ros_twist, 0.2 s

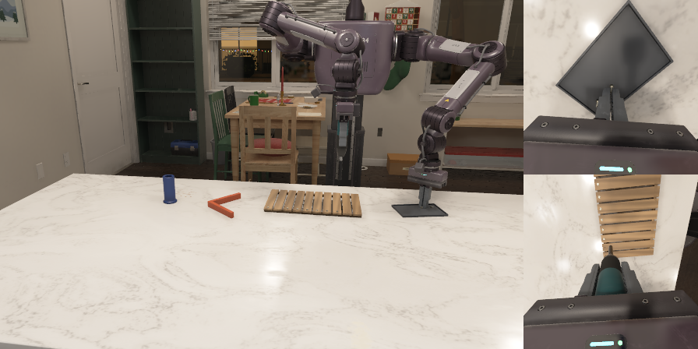R 525 -36 998, 0 0 -100, -100 0 0, 33. L 439 244 775, 1 -1 -100, -59 -80 0, 2. Base. Camera 1772 -85 1273, -94 -15 -30, -16 99 0

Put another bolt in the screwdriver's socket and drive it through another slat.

right_twist: {linear: {x: 0.000, y: 0.000, z: 0.000}, angular: {x: 0.00, y: 0.00, z: 0.00}}
right_gripper: {position: 0.000}
left_twist: {linear: {x: -0.003, y: -0.005, z: 0.029}, angular: {x: 0.00, y: 0.00, z: 0.00}}
left_gripper: {position: 0.005}
cmd_vel: {linear: {x: 0.000, y: 0.000}, angular: {z: 0.00}}
